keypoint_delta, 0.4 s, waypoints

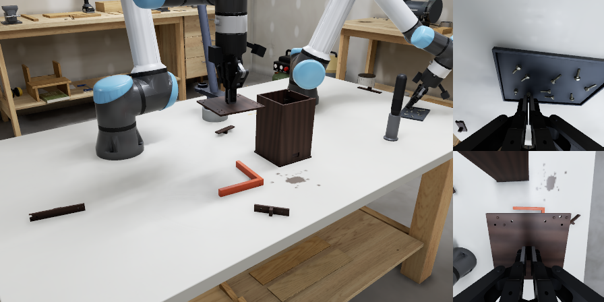R 10 293 987, 0 100 0, 50 0 -87, 7. L 747 513 1577, -39 90 21, -47 0 -88, 2. Camera 544, 0 42 91, 100 0 0

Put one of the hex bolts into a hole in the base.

R570489570494500487506500519 L500500500502500503498500496
